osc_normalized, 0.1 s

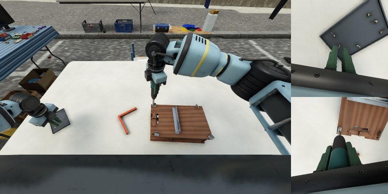R 504 -44 233, 1 -2 -100, -94 -34 0, 32. L 414 515 41, 0 0 -100, 99 -15 0, 11. Base. Camera 154 0 611, 62 0 -78, 0 -100 0

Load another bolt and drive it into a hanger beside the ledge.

[0.004, -0.003, 0.023, 0.000, 0.000, 0.000, 1.00, 0.000, 0.000, 0.000, 0.000, 0.000, 0.000, 0.79, 0.000, 0.000, 0.000]
